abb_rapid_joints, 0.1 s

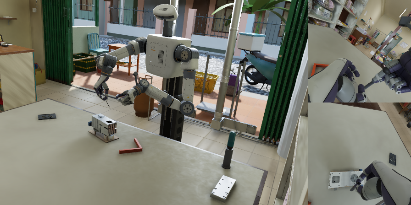R joints 70 12 -69 83 52 -99 96, 576 20 240, -26 29 -92, 80 -48 -38, 0, tips 16 41 123, 17 54 124, 7 45 63, -10 43 56, -22 42 51. L joints 5 13 -46 121 -47 -71 134, 519 51 231, 81 -48 -34, -51 -86 0, 11, tips 18 -28 106, 17 -65 108, 6 -43 74, -10 -40 66, -22 -39 59. Torso joints 761. Base. Camera 1477 1260 778, -69 -64 -34, -70 71 9
T_ROB_R: MoveAbsJ [69.6,11.8,-68.9,83.5,52.0,-99.2,96.4], vmax, fine, tool0;
T_ROB_R: g_MoveTo 0.0;
T_ROB_R: Set_thumb [15.8,40.9,122.7];
T_ROB_R: Set_index [16.7,54.4,123.7];
T_ROB_R: Set_middle [6.8,45.1,62.6];
T_ROB_R: Set_ring [-10.3,43.2,56.0];
T_ROB_R: Set_little [-21.9,41.6,50.6];
T_ROB_L: MoveAbsJ [5.5,13.3,-45.9,120.9,-47.4,-71.4,134.3], vmax, fine, tool0;
T_ROB_L: g_MoveTo 11.1;
T_ROB_L: Set_thumb [17.6,-28.4,106.4];
T_ROB_L: Set_index [17.5,-65.4,107.6];
T_ROB_L: Set_middle [6.2,-43.5,73.7];
T_ROB_L: Set_ring [-9.6,-40.1,66.1];
T_ROB_L: Set_little [-21.6,-39.1,59.4];
Set_torso [761.2];
Set_base [0.0,0.0,0.0];

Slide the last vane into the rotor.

T_ROB_R: MoveAbsJ [69.6,11.8,-68.9,83.6,52.0,-99.2,96.4], vmax, fine, tool0;
T_ROB_R: Set_thumb [16.7,46.9,120.6];
T_ROB_R: Set_index [17.4,49.0,121.5];
T_ROB_R: Set_middle [6.7,44.9,63.2];
T_ROB_R: Set_ring [-10.4,43.5,55.9];
T_ROB_R: Set_little [-21.3,41.2,51.3];
T_ROB_L: MoveAbsJ [5.0,13.5,-45.9,122.3,-47.3,-72.0,133.6], vmax, fine, tool0;
T_ROB_L: g_MoveTo 11.0;
T_ROB_L: Set_thumb [17.6,-28.9,106.4];
T_ROB_L: Set_index [17.5,-65.3,107.5];
T_ROB_L: Set_middle [6.2,-43.7,73.1];
T_ROB_L: Set_ring [-9.6,-40.2,65.7];
T_ROB_L: Set_little [-21.3,-39.0,58.7];
Set_base [0.0,-0.1,0.0];
